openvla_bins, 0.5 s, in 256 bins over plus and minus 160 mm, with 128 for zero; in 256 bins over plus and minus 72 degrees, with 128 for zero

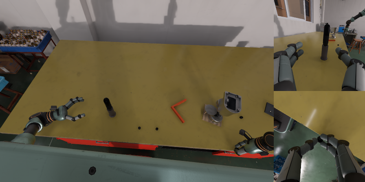R 562 322 675, 0 54 84, 85 -44 28, 6, tips 0 -13 146, 12 11 147, -12 9 147. L -328 96 720, 95 -29 15, 33 80 -51, 89, tips 0 54 146, 12 -53 147, -12 -52 147. Base. Camera 799, -1 -54 -84

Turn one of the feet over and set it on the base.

126 127 127 128 128 128 0 128 128 128 128 128 128 128 128 128 126 128 129 128 128 128 181 128 128 128 128 128 128 128 128 128 128 129 128
